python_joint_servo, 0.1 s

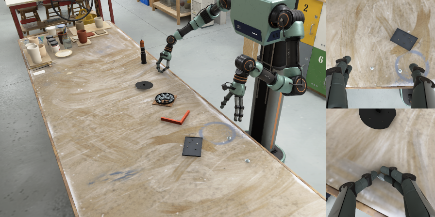R joints -20 57 69 97 -37 16, 400 -595 28, 51 14 -85, 49 -86 16, 10, tips 0 -16 145, 12 7 146, -12 15 146. L joints 12 30 119 25 -108 92, 503 358 257, 36 10 -93, -14 -98 -16, 126, tips 0 75 145, 12 -74 147, -12 -74 147. Torso joints 781. Base. Camera 1275 1287 1108, -35 -75 -57, -89 46 -6
right.servo_j([-0.354, 1.003, 1.204, 1.700, -0.638, 0.274])
right.gripper.move(0.010)
right.move_thumb(0.000, -0.016, 0.145)
right.move_index(0.012, 0.007, 0.146)
right.move_middle(-0.012, 0.015, 0.146)
left.servo_j([0.210, 0.529, 2.084, 0.443, -1.877, 1.608])
left.gripper.move(0.126)
left.move_thumb(0.000, 0.075, 0.145)
left.move_index(0.012, -0.074, 0.147)
left.move_middle(-0.012, -0.074, 0.147)
torso.move(0.781)
base.move(0.000, 0.000, 0.000)

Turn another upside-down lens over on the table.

right.servo_j([-0.385, 0.972, 1.130, 2.091, -0.576, -0.122])
right.gripper.move(0.008)
right.move_thumb(0.000, -0.015, 0.145)
right.move_index(0.012, 0.008, 0.146)
right.move_middle(-0.012, 0.014, 0.146)
left.servo_j([0.210, 0.528, 2.083, 0.442, -1.877, 1.608])
